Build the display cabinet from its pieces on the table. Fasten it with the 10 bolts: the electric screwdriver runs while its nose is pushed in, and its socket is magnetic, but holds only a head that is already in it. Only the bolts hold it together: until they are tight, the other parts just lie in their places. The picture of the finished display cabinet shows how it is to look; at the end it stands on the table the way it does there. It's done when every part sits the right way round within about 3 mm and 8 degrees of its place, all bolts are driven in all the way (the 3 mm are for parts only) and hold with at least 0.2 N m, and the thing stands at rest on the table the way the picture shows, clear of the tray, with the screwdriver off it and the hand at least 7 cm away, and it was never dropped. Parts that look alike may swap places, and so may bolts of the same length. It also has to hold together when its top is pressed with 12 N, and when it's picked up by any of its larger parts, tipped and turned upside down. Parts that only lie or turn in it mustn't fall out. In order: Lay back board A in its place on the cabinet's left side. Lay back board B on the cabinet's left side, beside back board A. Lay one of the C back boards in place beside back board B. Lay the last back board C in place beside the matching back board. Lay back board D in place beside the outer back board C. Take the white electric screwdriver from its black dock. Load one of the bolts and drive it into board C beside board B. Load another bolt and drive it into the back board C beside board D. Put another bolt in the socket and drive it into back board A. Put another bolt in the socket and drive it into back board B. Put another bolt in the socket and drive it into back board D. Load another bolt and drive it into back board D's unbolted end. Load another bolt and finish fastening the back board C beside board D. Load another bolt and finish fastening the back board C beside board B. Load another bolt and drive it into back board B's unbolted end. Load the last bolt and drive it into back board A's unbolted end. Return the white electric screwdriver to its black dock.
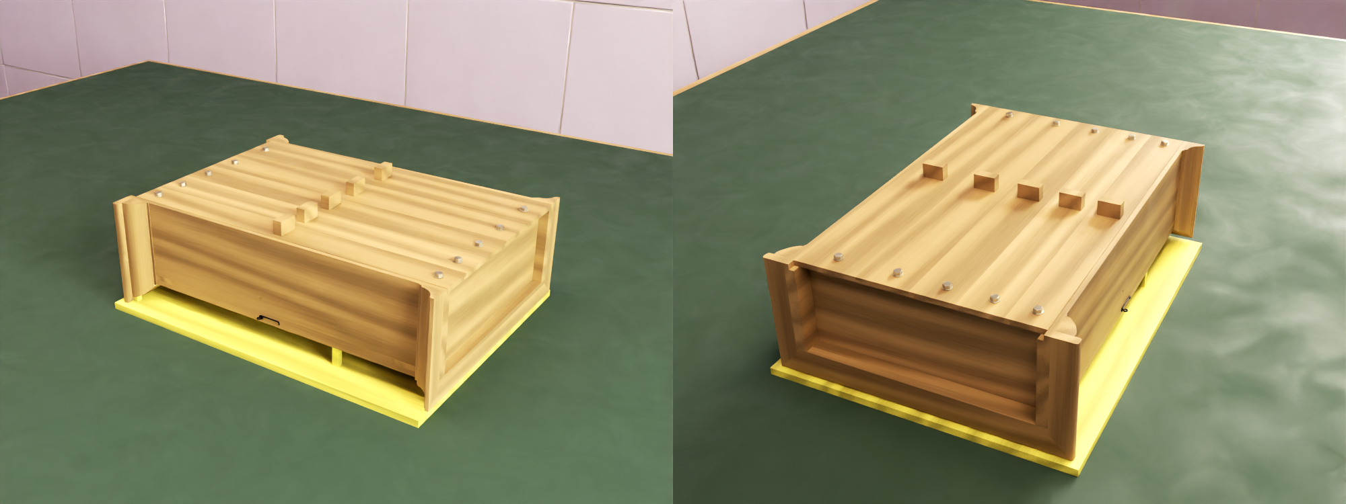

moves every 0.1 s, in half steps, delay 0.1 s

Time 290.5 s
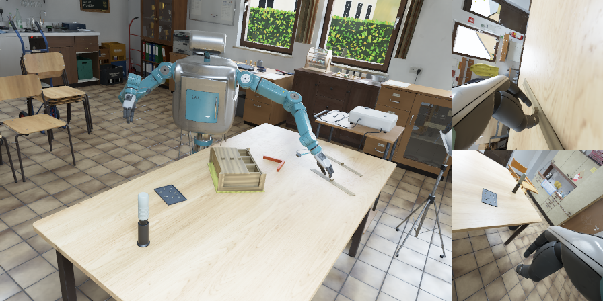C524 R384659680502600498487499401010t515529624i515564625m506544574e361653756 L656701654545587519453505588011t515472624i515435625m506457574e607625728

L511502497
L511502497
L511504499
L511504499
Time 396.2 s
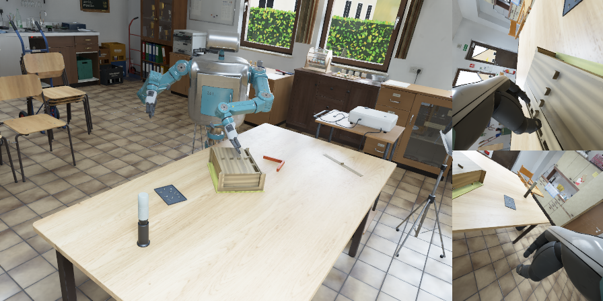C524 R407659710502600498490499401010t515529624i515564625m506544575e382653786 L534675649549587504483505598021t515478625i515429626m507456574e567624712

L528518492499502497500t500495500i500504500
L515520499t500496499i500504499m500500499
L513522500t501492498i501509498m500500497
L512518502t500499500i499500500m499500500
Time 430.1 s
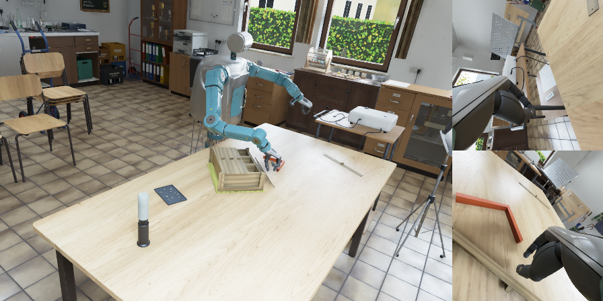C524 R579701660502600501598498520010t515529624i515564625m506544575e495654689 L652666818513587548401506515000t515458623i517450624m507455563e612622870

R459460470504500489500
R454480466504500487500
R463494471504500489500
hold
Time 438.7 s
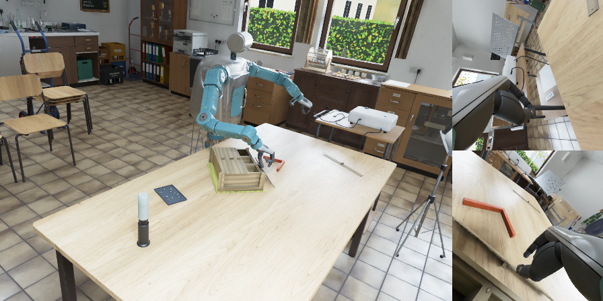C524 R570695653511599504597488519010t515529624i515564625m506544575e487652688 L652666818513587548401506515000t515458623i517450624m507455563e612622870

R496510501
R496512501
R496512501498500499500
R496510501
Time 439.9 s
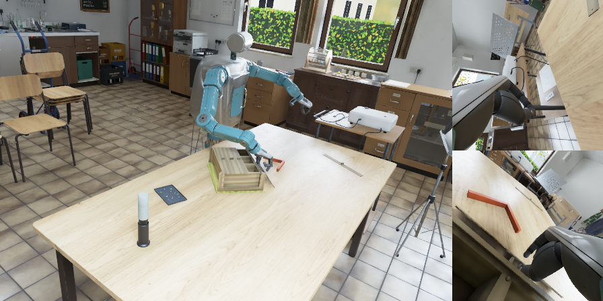C524 R569702653511599503597488520010t515529624i515564625m506544575e487655690 L652666818513587548401506515000t515458623i517450624m507455563e612622870

R501508503
R501508503
R502508501
hold
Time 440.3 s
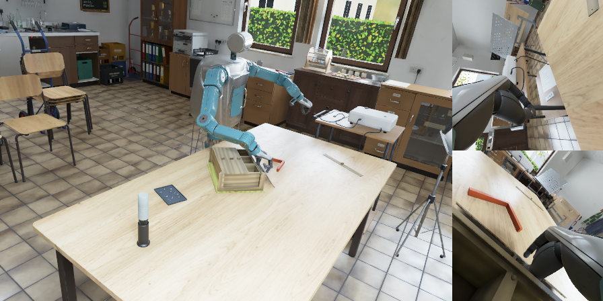C524 R569704654511599503597488519010t515529624i515564625m506544575e487655690 L652666818513587548401506515000t515458623i517450624m507455563e612622870

hold
R500500500
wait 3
Rt500502500i500498500
R500500500500498500500t500504500i500496500
R502498501
R504498499t500504500i501496500
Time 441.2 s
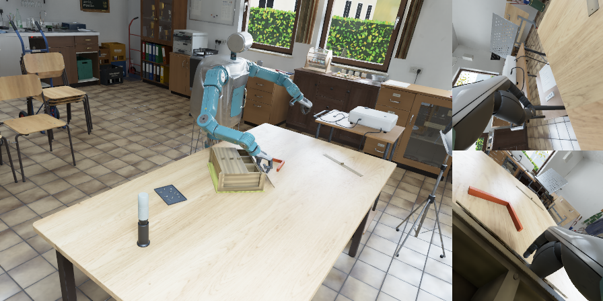C524 R569705654511599503597488520006t515532624i515562625m506544575e488655690 L652666818513587548401506515000t515458623i517450624m507455563e612622870

R506498500t500503500i501496500
R508498502t500503500i501496500
R510498503t500504500i500496500
R510498501t500504500i500496500
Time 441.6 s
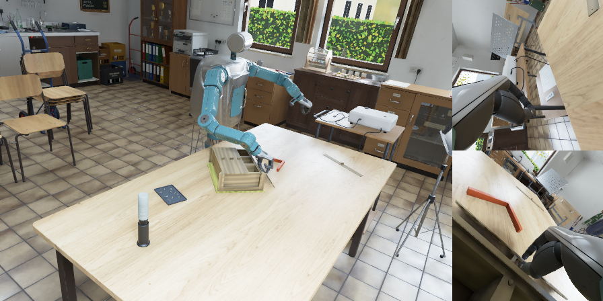C524 R571704654511599503597488520000t515535624i516557625m506544575e489655690 L652666818513587548401506515000t515458623i517450624m507455563e612622870

R508498501t500504500i500496500
R506498502t500501500i500498500
R506500502501500503500t500503499i501496499m500500499
R511500504498500518500t500507498i501492497m500500497
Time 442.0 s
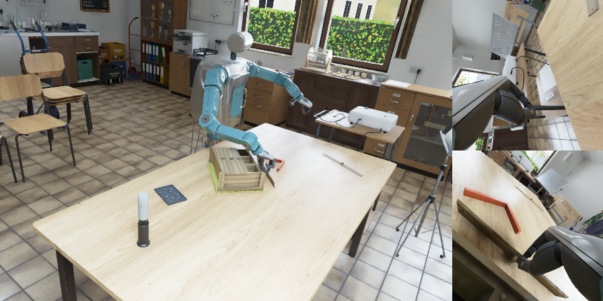C524 R572704654511599503597488520000t515537625i516555626m506544575e490655690 L652666818513587548401506515000t515458623i517450624m507455563e612622870

R515500505493500534500
R518502504491500541500t501508497i502492497m500500497
R518502502490500543500i501493498m500500497
R520504504490500543500m500500497
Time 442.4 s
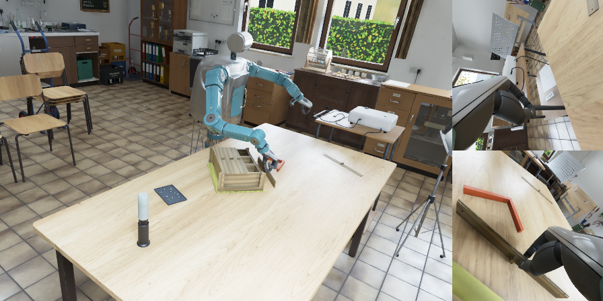C524 R575704655486599499597514520000t515539624i517553625m506544571e502650686 L652666818513587548401506515000t515458623i517450624m507455563e612622870

R520504504490500543500t500507498i501492497m500500497
R518504504490500543500m500500497
R516504503491500541500t500505499i501494498
R510502503494500525500t500502500i500498500m500500501
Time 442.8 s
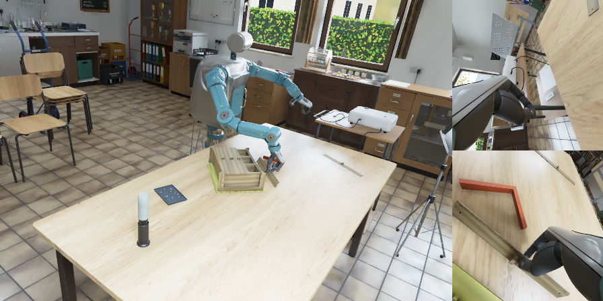C524 R577704655455589493587545518000t515539624i516553625m506544567e521644688 L652666818513587548401506515000t515458623i517450624m507455563e612622870

R504498501t501500499i500501500m500500502
Rt501499500i500501500
Rt501498500i500502500
Rt500498500i500503500
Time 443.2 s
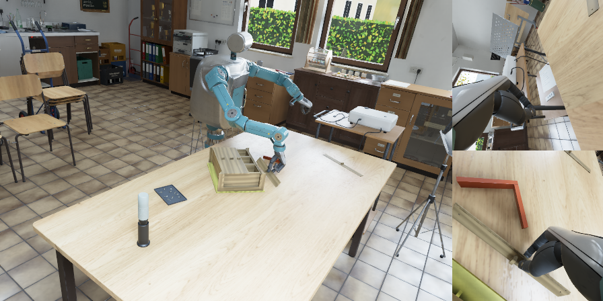C524 R578704655449586491584552518000t516538624i516555626m506544569e523643689 L652666818513587548401506515000t515458623i517450624m507455563e612622870

Rt500495500i499506500m500500501
Rm500500502
Rm500500502
Rm500500502
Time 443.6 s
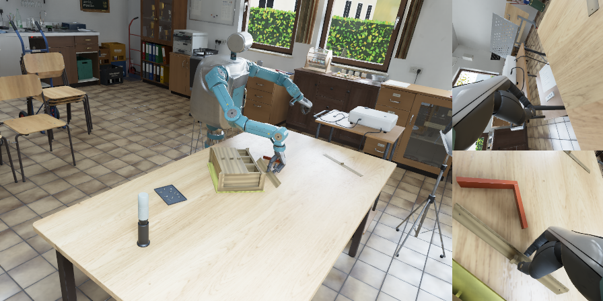C524 R578704655449586491584552518004t516533624i515561626m506544570e523643689 L652666818513587548401506515000t515458623i517450624m507455563e612622870

Rm500500502
R504504501i500500499m500500502
R509508505m500500502
R515508505
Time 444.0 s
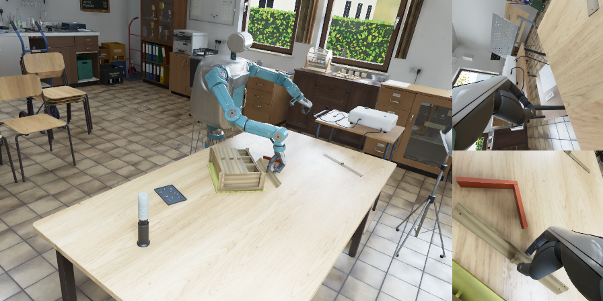C524 R578705656449586491584552518005t516533624i515561625m506544573e524643689 L652666818513587548401506515000t515458623i517450624m507455563e612622870

R516506503
R514504502
R514500502t500496500i500504500
R512498502i499505500
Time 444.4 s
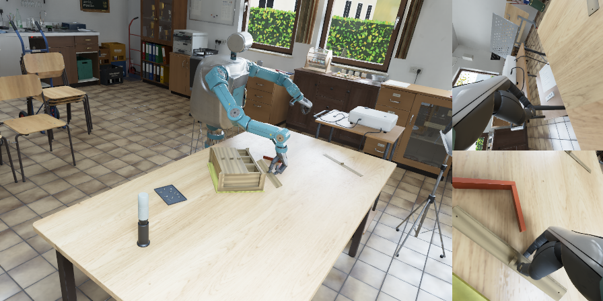C524 R582706657449586491584552518005t516532624i516561625m506544574e528642691 L652666818513587548401506515000t515458623i517450624m507455563e612622870

R508494501
R502484501 Lt501494498
R498470499
R490462499
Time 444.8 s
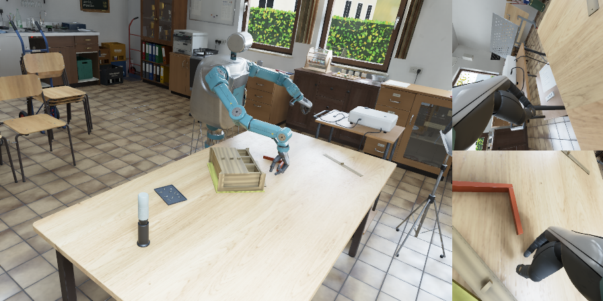C524 R583703657449586491584552518011t515529624i515565625m506544574e528641690 L652666818513587548401506515000t515457623i517450624m507455563e612622870

R486460498
R490476499
R496492501
hold
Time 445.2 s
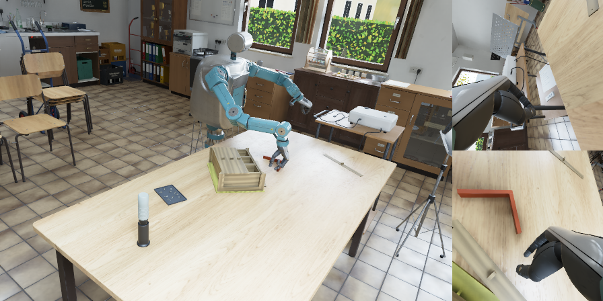C524 R581697656449586491584552518011t515529624i515566625m506544574e525641688 L652666818513587548401506515000t515457623i517450624m507455563e612622870

hold
hold
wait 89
R500500500500502500500
R493498502500516494500
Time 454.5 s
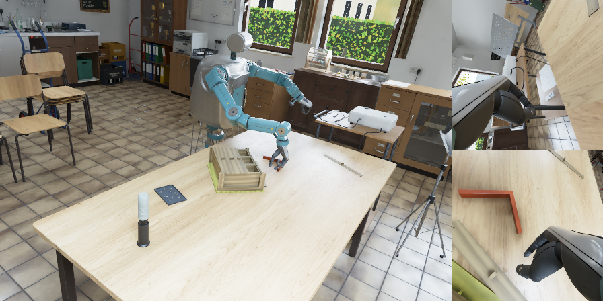C524 R581697657449586491584552517011t515529624i515566625m506544574e525641688 L652666818513587548401506515000t515457623i517450624m507455563e612622870

R488496504500532487500
R482494505497546482500
R479492506496554480500
R477492505494558479500
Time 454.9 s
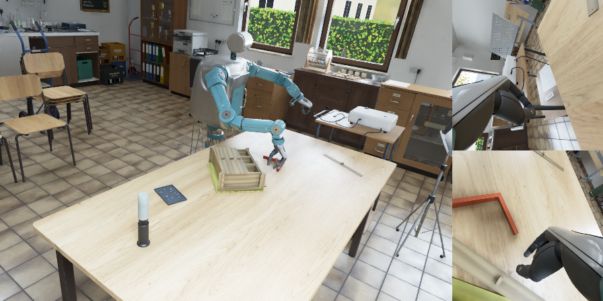C524 R578696658459591504591541488011t515529624i515566625m506544574e512647687 L652666818513587548401506515000t515457623i517450624m507455563e612622871

R477492505492560480500
R479492506492560480500
R481494506489558482500
R479496506486558485500
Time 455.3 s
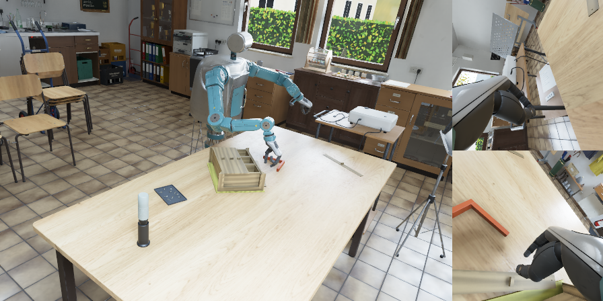C524 R574694660477597511581526447011t515529624i515566625m506544574e499653688 L652666818513587548401506515000t515457623i517450624m507455563e612622871

R479500508483558486500
R479506512481560487500
R481510513480560489500
R483510513480558491500
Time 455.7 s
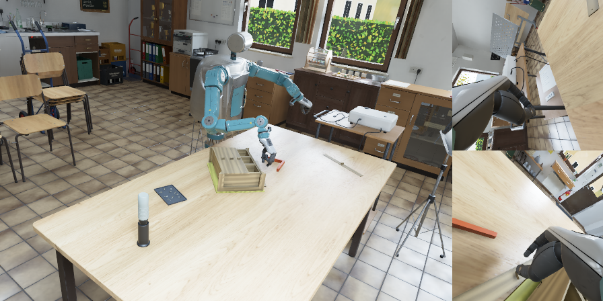C524 R570695662491599505551509415011t515529624i515566625m506544574e493659694 L652666818513587548401506515000t515457623i517450624m507455563e612622871

R484510511481556494500
R486510510482550496500
R491508510484542499500
R493504508487532502500
